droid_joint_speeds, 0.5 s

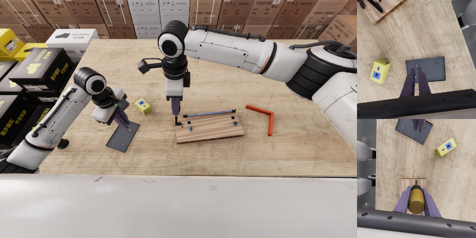R joints 79 8 -85 83 79 -92 -16, 457 16 162, 0 0 -100, 100 0 0, 34. L joints 26 33 -30 105 45 -105 109, 433 235 64, 3 -5 -100, -96 29 -4, 10. Torso joints 406. Base. Camera 138 1 600, 52 1 -86, 1 -100 0

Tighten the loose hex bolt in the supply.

[0.00, 0.00, 0.00, 0.00, 0.00, 0.00, 0.00, 0.81, 0.14, 0.06, -0.61, 0.01, -0.73, 0.10, -0.33, 0.92, 0.000, 0.000, 0.000, 0.000]
